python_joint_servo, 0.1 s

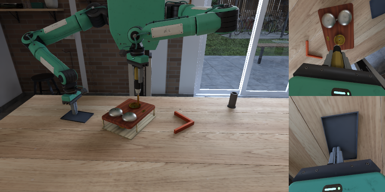R joints 39 65 -76 116 -124 70 155, 408 -335 15, 0 0 -100, 98 -19 0, 2. L joints 89 23 -100 118 84 -81 47, 437 24 224, 0 1 -100, -75 -66 -1, 28. Torso joints 700. Base. Camera 1284 92 537, -90 -4 -43, -4 100 -1
right.servo_j([0.686, 1.139, -1.335, 2.030, -2.166, 1.229, 2.712])
right.gripper.move(0.002)
left.servo_j([1.556, 0.406, -1.741, 2.057, 1.465, -1.422, 0.815])
left.gripper.move(0.028)
torso.move(0.700)
base.move(0.000, 0.000, 0.000)

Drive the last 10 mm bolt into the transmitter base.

right.servo_j([0.687, 1.139, -1.335, 2.030, -2.165, 1.229, 2.711])
right.gripper.move(0.000)
left.servo_j([1.550, 0.408, -1.745, 2.060, 1.455, -1.417, 0.818])
left.gripper.move(0.000)
